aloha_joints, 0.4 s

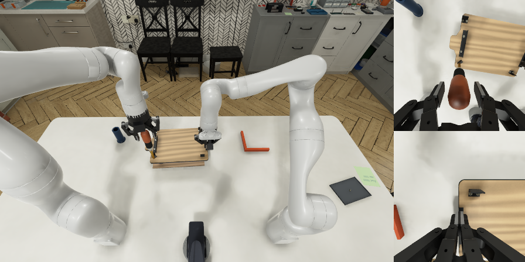R joints 173 -63 98 104 65 77 90, 413 -55 871, 0 0 -100, -5 100 0, 1. L joints 20 5 -4 110 0 64 -37, 355 200 1022, 0 0 -100, 22 -98 0, 56. Camera -84 -1 1581, 63 -1 -77, -1 -100 0
[0.354, 0.089, -0.064, 1.924, 0.008, 1.124, -0.641, 0.66, 3.024, -1.092, 1.705, 1.821, 1.129, 1.342, 1.572, 0.01]

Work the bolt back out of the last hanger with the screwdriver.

[0.354, 0.089, -0.064, 1.924, 0.008, 1.124, -0.641, 0.66, 3.024, -1.092, 1.703, 1.820, 1.129, 1.342, 1.573, 0.00]
